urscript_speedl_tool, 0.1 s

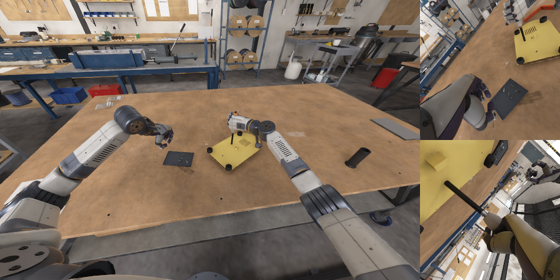R 117 414 652, -14 6 99, -98 11 -15, 0, tips 35 64 103, 20 38 68, 5 37 68, -9 33 64, -22 31 61. L -193 440 457, 1 100 -1, -37 0 -93, 3, tips 17 -34 107, 18 -60 108, 6 -44 74, -10 -40 66, -21 -39 59. Base. Head 12 42. Camera 583, 0 67 75, 100 0 0

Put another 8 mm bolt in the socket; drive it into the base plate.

speedl(in_tool([0.000, 0.000, 0.000, 0.00, 0.00, 0.00]), a=5) # right
rq_move(255) # right
set_thumb([0.000, 0.000, 0.000]) # right
set_index([0.000, 0.000, 0.000]) # right
set_middle([0.000, 0.000, 0.000]) # right
set_ring([-0.010, -0.003, 0.002]) # right
set_little([0.000, 0.000, 0.000]) # right
speedl(in_tool([0.000, 0.000, 0.000, 0.00, 0.00, 0.00]), a=5) # left
rq_move(247) # left
set_thumb([0.000, 0.000, 0.000]) # left
set_index([0.000, 0.000, 0.000]) # left
set_middle([0.000, 0.000, 0.000]) # left
set_ring([0.000, 0.000, 0.000]) # left
set_little([0.000, 0.000, 0.000]) # left
set_base([0.000, 0.000, 0.00])
set_head([0.00, 0.00])
